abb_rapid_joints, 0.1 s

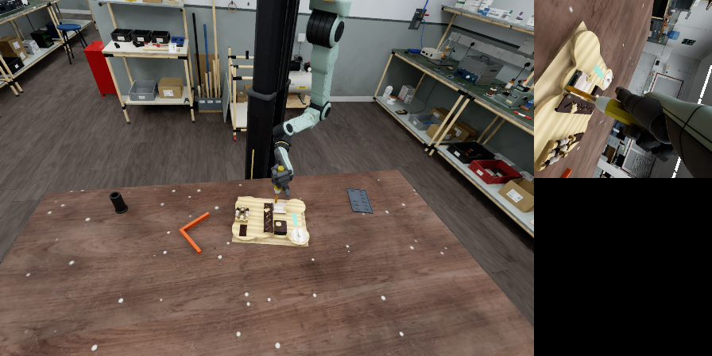R joints 100 -26 126 45 -44 -128, 102 -417 921, -28 -88 -39, 96 -27 -9, 0, tips 80 115 95, 28 41 86, 6 39 69, -16 37 60. Torso joints 686. Base. Camera 347 -1039 1592, -28 68 -68, 89 45 9
MoveAbsJ [99.8,-26.3,126.0,45.4,-44.5,-128.5], vmax, fine, tool0;
g_MoveTo 0.0;
Set_thumb [79.8,114.5,94.9];
Set_index [28.2,40.8,85.5];
Set_middle [6.5,38.8,69.4];
Set_ring [-15.8,36.9,59.8];
Set_torso [685.6];
Set_base [0.0,0.0,0.0];

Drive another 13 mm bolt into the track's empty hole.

MoveAbsJ [99.9,-26.3,127.6,44.1,-45.9,-126.6], vmax, fine, tool0;
Set_thumb [78.7,114.0,95.6];
Set_index [28.3,40.9,81.9];
Set_middle [6.4,42.4,68.5];
Set_ring [-15.9,41.8,58.5];
